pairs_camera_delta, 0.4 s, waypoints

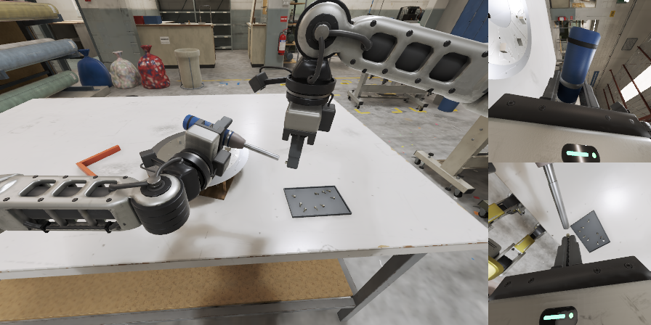R 95 -4 373, -1 79 62, 31 -59 75, 2. L -42 -67 409, 31 -58 75, 23 -72 -65, 34. Base. Head -4 38. Camera 394, 0 -79 -62

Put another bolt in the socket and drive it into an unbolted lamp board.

R: position x=-7 y=-4 z=+1 grip=-1 | L: position x=+0 y=+0 z=-1 grip=-34
